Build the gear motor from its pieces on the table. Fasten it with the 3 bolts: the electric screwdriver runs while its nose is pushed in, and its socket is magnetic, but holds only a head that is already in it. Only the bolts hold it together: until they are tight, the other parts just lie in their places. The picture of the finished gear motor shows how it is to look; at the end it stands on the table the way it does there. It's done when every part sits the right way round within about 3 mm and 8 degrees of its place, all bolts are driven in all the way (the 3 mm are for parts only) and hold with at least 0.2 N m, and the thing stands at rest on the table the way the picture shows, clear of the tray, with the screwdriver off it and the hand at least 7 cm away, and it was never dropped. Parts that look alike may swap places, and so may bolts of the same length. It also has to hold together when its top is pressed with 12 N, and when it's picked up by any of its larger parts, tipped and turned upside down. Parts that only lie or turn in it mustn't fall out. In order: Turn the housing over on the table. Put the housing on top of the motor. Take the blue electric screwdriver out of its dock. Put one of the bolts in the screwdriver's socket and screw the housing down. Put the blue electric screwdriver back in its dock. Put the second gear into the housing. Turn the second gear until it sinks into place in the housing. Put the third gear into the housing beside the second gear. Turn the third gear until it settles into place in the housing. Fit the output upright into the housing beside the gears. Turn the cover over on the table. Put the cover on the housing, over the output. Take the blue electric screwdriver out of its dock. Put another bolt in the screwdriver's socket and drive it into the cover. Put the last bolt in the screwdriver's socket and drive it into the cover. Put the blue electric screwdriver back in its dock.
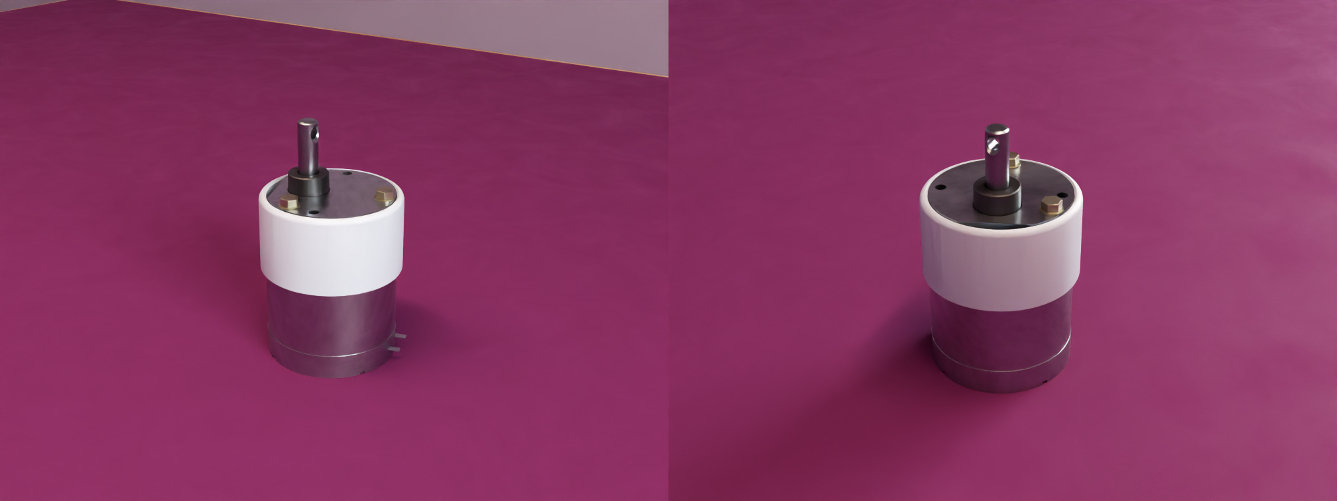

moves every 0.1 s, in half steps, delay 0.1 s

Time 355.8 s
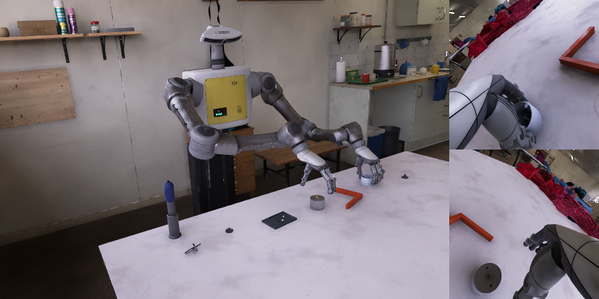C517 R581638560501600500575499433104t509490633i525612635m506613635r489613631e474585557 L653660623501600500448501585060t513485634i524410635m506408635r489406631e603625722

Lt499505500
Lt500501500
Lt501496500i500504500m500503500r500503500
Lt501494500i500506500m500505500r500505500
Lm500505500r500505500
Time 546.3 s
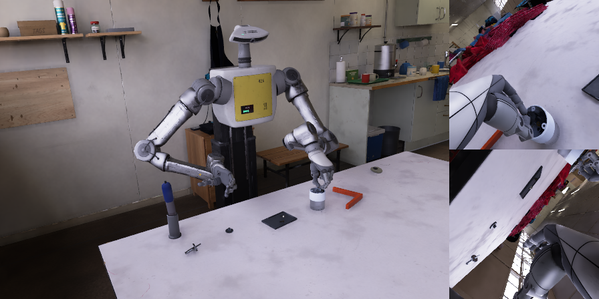C517 R481635560453503412588511454104t509490633i525609636m506612635r489613632e402616641 L585645570501600499453501588000t518459622i519441623m507451567r489453561e617627664

L501500502t504493497
L503500503t504493497
L504500505t504492497
Lt504492497
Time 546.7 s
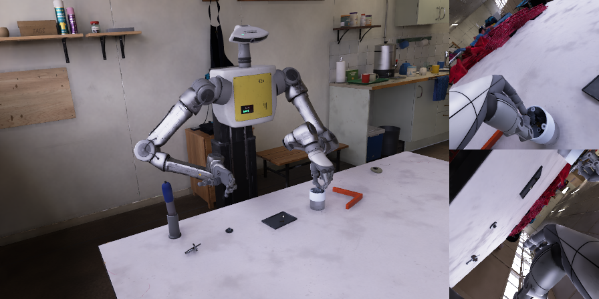C517 R481635560453503412588511454104t509490633i525609636m506612635r489613632e402616641 L586645570501600499453501588000t518459622i519441623m507451567r489453561e617627664

L501498504t504492497
Lt504492497
L498500504t504493497
L498500501t504493497
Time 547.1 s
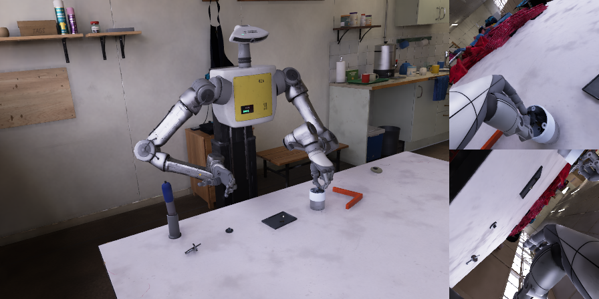C517 R481635560453503412588511454104t509490633i525609636m506612635r489613632e402616641 L586645571501600499453501588000t518459623i519440623m507451567r489453561e617628664

L498500501t504493497
Lt504493497
L500500500t504493497
Lt504493497
